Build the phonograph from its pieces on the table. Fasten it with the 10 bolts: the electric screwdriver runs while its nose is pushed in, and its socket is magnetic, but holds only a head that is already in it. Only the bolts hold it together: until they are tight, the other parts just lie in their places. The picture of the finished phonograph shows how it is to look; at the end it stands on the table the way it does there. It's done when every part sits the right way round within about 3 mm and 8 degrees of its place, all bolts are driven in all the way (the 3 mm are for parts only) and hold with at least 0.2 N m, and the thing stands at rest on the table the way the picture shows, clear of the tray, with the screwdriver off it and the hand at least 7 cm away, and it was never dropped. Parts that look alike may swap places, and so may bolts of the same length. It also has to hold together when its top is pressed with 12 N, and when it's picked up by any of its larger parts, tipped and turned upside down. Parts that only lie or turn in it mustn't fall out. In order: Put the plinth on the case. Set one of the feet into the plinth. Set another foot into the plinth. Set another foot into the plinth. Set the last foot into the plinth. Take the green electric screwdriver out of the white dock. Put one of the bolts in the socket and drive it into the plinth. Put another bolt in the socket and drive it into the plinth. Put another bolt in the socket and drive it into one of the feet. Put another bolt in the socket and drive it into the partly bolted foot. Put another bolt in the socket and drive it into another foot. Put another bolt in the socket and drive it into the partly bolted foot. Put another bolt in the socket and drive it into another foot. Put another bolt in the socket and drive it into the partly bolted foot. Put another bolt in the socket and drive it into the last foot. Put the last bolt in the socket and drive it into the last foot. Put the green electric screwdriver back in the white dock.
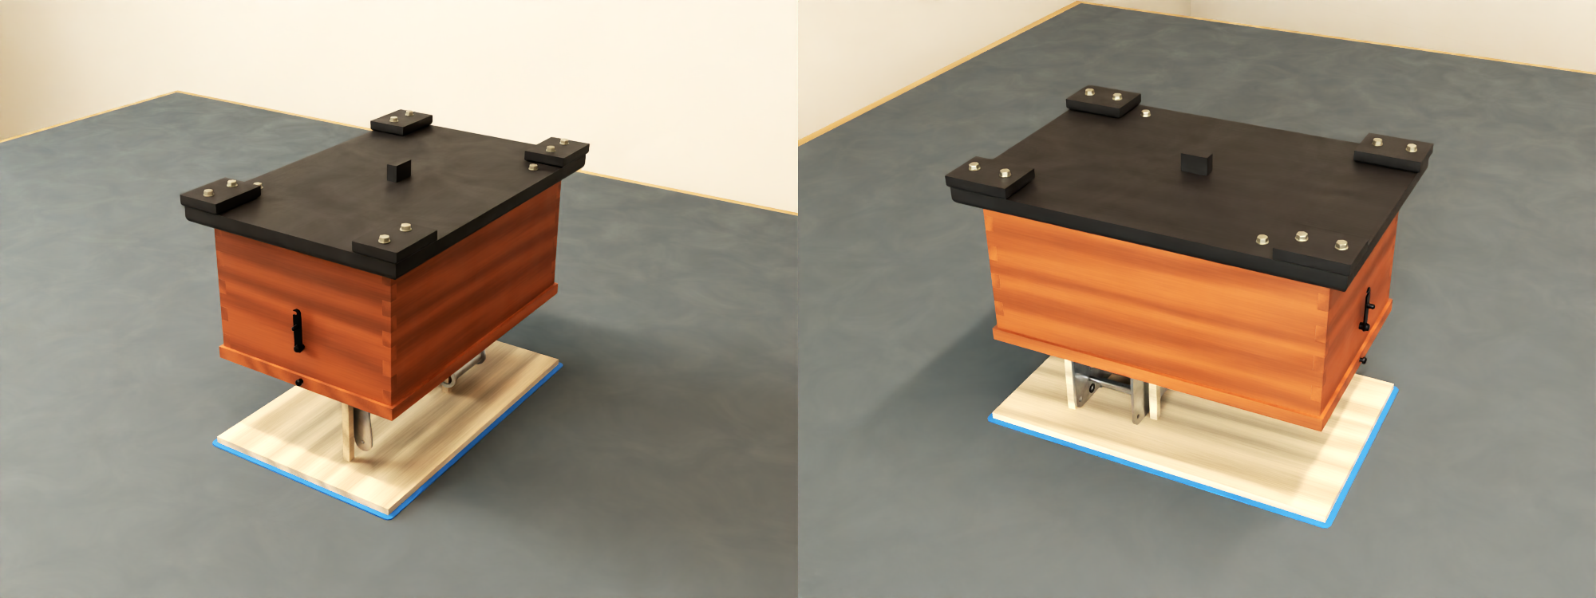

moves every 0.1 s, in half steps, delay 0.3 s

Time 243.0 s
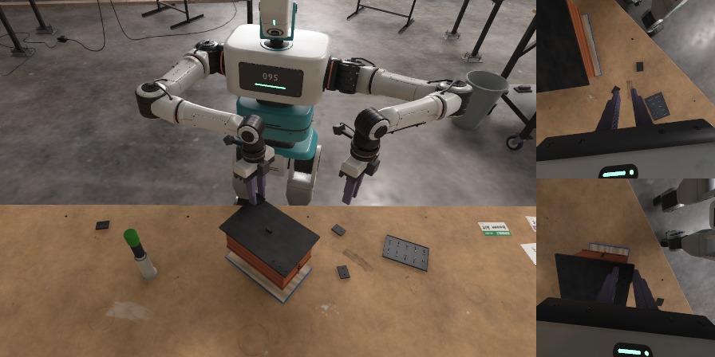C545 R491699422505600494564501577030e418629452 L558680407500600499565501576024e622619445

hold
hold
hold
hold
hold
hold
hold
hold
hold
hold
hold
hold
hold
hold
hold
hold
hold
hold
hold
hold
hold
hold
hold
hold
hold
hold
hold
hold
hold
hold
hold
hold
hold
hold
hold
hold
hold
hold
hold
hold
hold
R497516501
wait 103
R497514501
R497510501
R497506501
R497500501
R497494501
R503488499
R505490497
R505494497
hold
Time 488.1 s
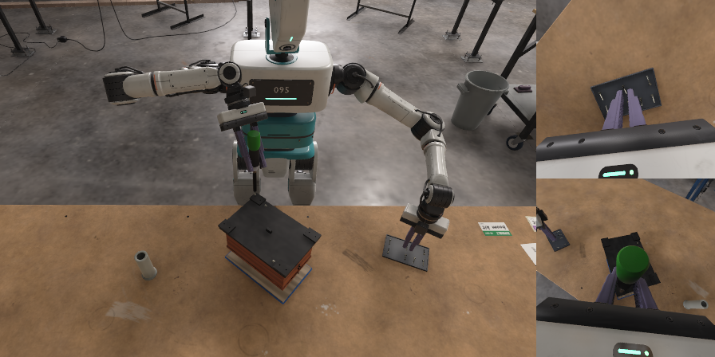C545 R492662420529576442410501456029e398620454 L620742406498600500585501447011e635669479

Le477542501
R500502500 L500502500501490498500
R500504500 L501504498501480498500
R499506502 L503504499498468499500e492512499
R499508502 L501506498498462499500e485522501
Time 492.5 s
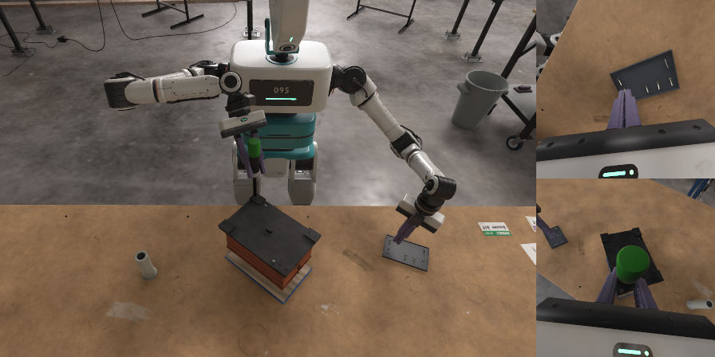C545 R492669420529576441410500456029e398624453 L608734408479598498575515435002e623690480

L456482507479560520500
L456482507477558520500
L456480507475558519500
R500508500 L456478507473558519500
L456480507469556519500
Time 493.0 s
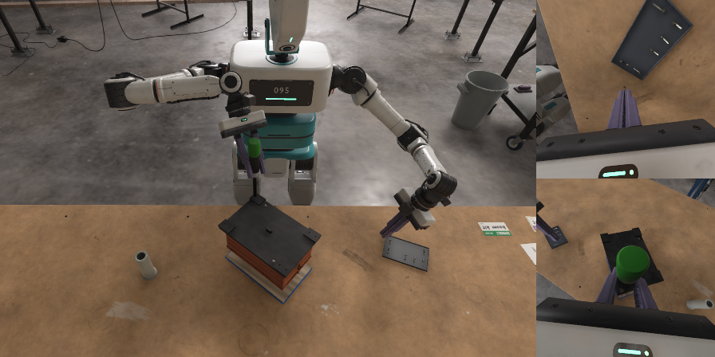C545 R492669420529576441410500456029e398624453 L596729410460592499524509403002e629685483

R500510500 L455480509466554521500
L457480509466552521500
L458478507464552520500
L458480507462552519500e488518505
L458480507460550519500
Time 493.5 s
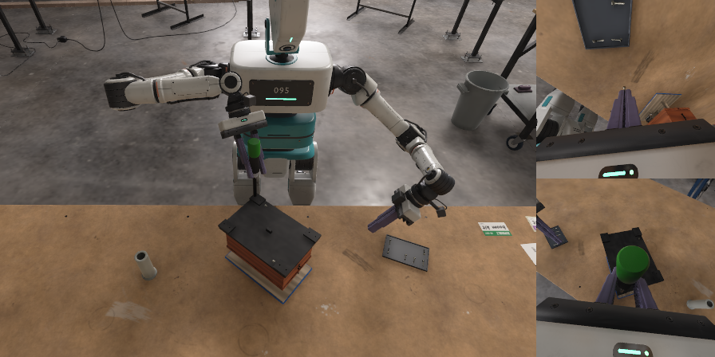C545 R492670420529576441410500456029e398624453 L584723412444583498473480406002e629686485

L458478507458548520500
L458476505456546519500
L458478505454544519500
R500510500 L458478505451542520500
L458478505451540520500e479526506
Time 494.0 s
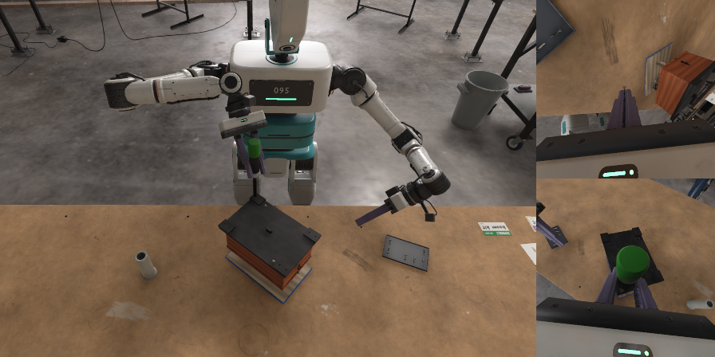C545 R492670420529576441410500456029e398624453 L573718414430571499443443442002e626690487

L458480505450538519500
L456480507448536519500
L458478507448534519500
L457476509446534518500
L458476507443532520500
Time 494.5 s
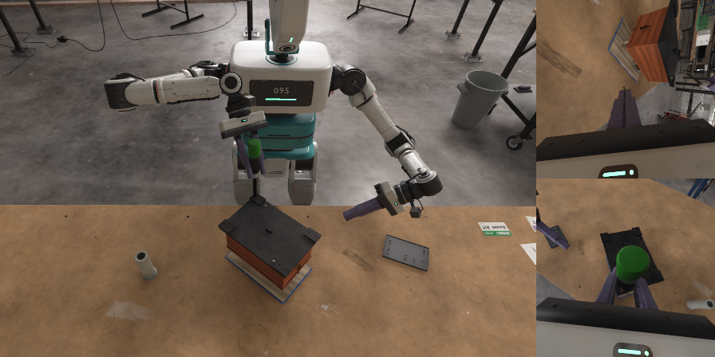C545 R492670420529576441410500456029e398624453 L561712415418557498443418498002e621696488

L460476508443528520500e467528506
L461478509443526520500
R500510500 L462478507441524519500
L460476506441522519500
L471482505455516515500
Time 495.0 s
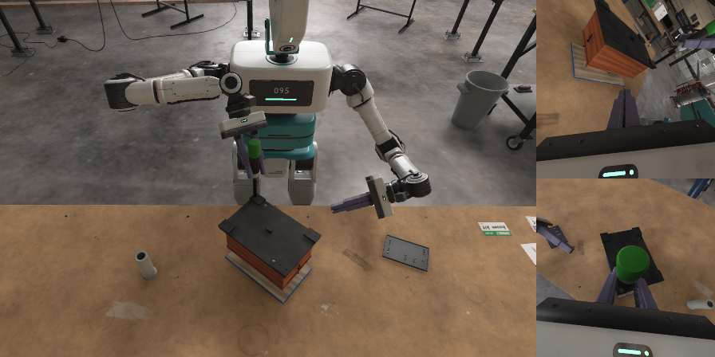C545 R492670420529576441410500456029e398624453 L549705417409541497465425555002e614703490

L487494502
L498500499
L501500498500500500500
hold
hold
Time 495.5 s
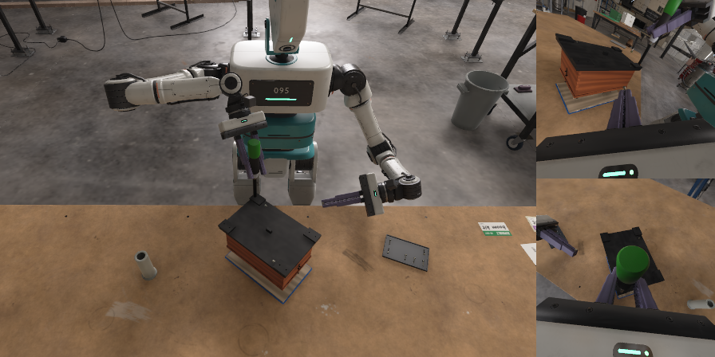C545 R492670420529576441410500456029e398624453 L542700418404529497482448583002e608707491

L496498501493502502500
L480488504470508509500
L464480507448514517500e460522506
R500508500 L458476507441514519500
L458480507444512516500
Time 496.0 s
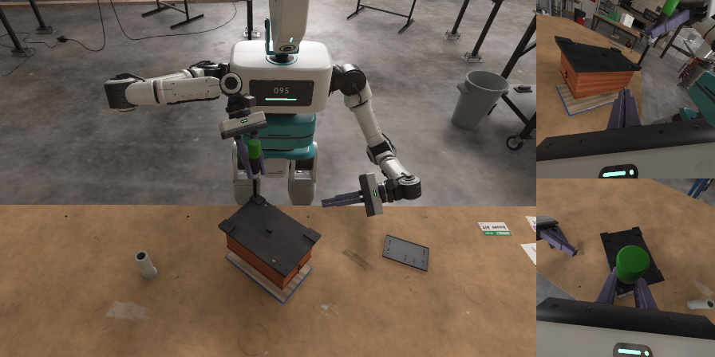C545 R492670420529576441410500456029e398624453 L542700418404527497484452586002e607708491

L460486506456508513500
L467490504472506510500
R500508500 L476494503486504506500
L485498501493502502500
L491500501
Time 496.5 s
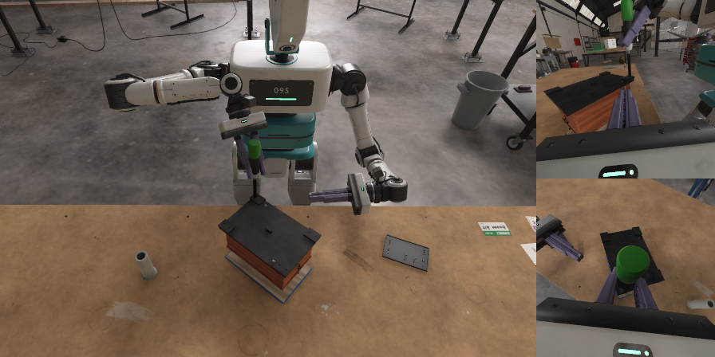C545 R492670420529576441410500456029e398624453 L531694420401512498497496600002e597713492

L498500499
hold
hold
R500508500
hold
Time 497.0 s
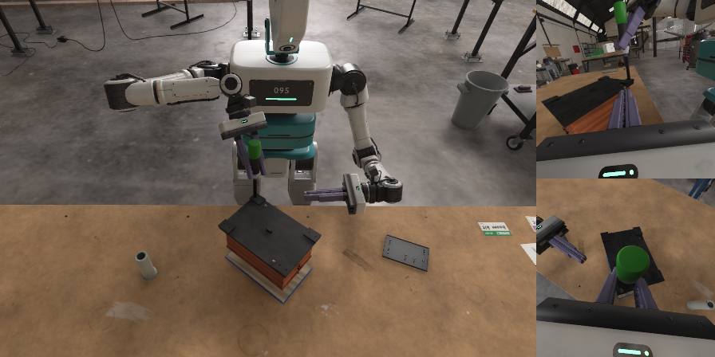C545 R492671420529576441410500456029e398624453 L528694421401511499499501600002e595714492

hold
R500508500
hold
R500510500
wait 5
R500510500
hold
hold
R500510500
hold
hold
hold
hold
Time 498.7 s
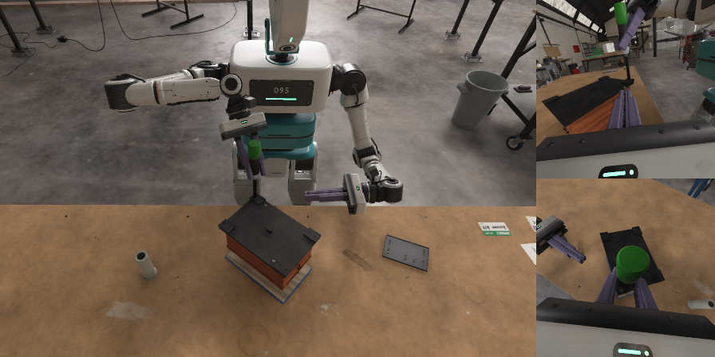C545 R492671420529576441410500456029e398625453 L528694421401511499499501600002e595713492

R502510501
hold
R500512500
R500512500
hold
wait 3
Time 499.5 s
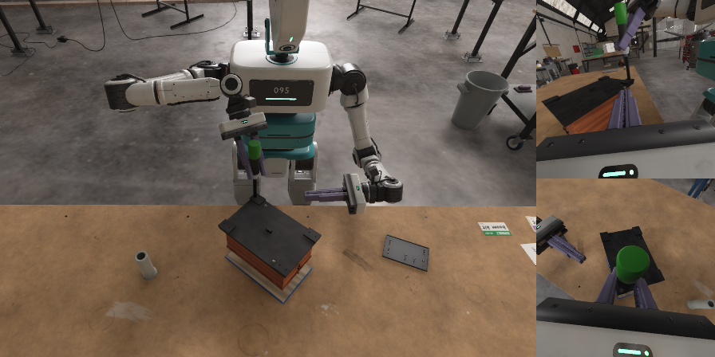C545 R492671420529575441410500456029e398625453 L528694421401511499499501600002e595713492

hold
hold
R500514500
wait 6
R500512500
R500510500
R500506500
R500498500
R499488502
R502478501
R508466501502498501500
R526460498500494500500
R548464494500490500500
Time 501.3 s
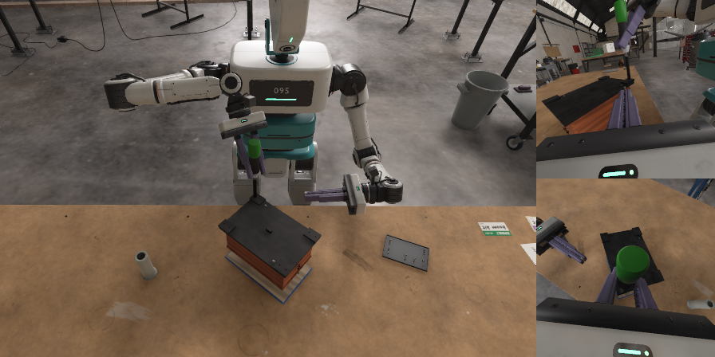C545 R492670420529576441410500456029e398624453 L528694420401511499499501600002e595714492

R568468491500486500500
R585474490498484499500
R595478493498482499500e571478464
R599480494498480499500
R596482495501480498500
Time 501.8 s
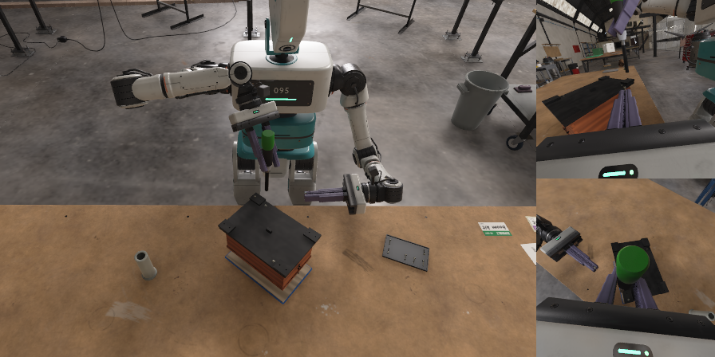C545 R504660419533576445414500449029e405619449 L528694420401511499499501600002e595713492

R587488497501482498500
R566496498499486497500
R540502498498490499500
R517504499
R506504500
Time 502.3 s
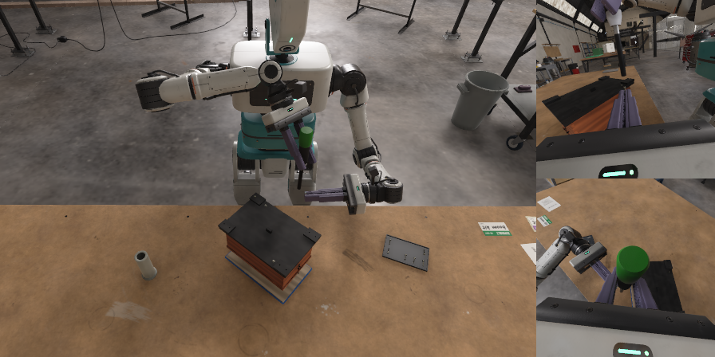C545 R529656418542576451424500435029e425615440 L528694420401511499499501600002e595714492

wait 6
R500500500
hold
hold
hold
hold
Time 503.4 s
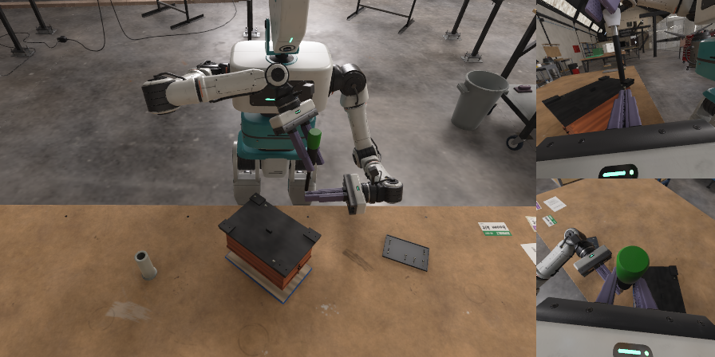C545 R533658417544576452426500433029e429616439 L528694420401511499499501600002e595714492

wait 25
R499500502
R497504501
R497508501
R500510500
R502512501
R499510502
R499508502
R498508499
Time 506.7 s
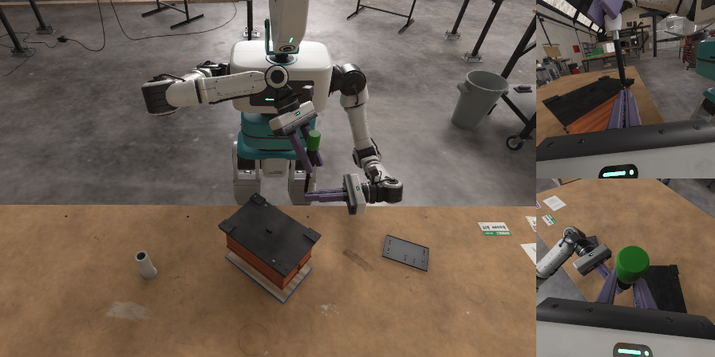C545 R532659417544576452426500433029e429616438 L528694420401511499499501600002e595714492

R500512500
R500514500
R500514500
R500516500
R500514500
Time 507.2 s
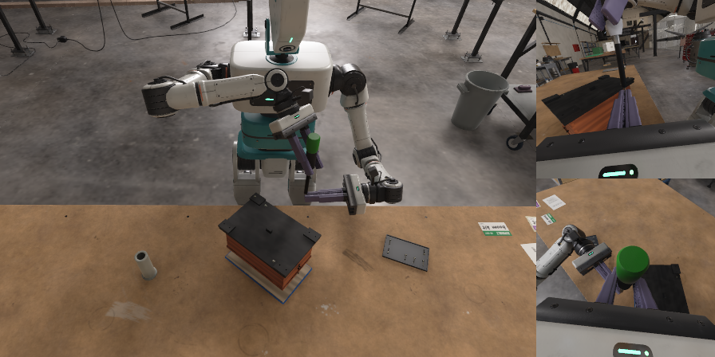C545 R532662417544576452426500433029e429618438 L528694420401512499499500600002e595714492

hold
hold
hold
hold
hold
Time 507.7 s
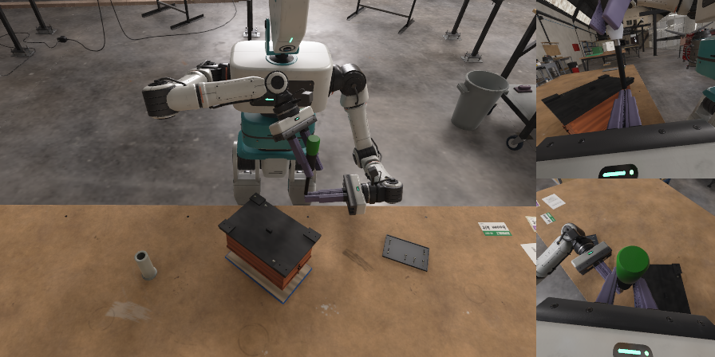C545 R533663417544576452426500433029e429618438 L528694420401512499499501600002e595714492

hold
hold
R497508501
R497510501
hold
